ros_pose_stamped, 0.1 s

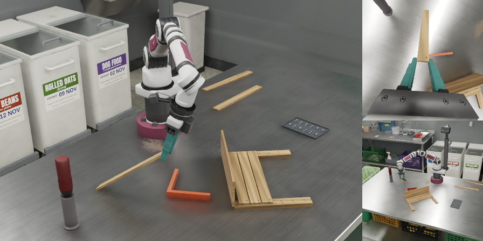R 357 -326 176, -31 -11 -95, -35 94 1, 30. Camera 1293 -1259 952, -61 65 -45, 74 67 -3
pose: {position: {x: 0.3571, y: -0.3258, z: 0.1764}, orientation: {x: 0.174, y: -0.971, z: 0.026, w: 0.162}}
gripper: {position: 0.0304}

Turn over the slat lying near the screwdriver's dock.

pose: {position: {x: 0.3858, y: -0.3170, z: 0.1290}, orientation: {x: 0.176, y: -0.982, z: 0.009, w: 0.071}}
gripper: {position: 0.0257}
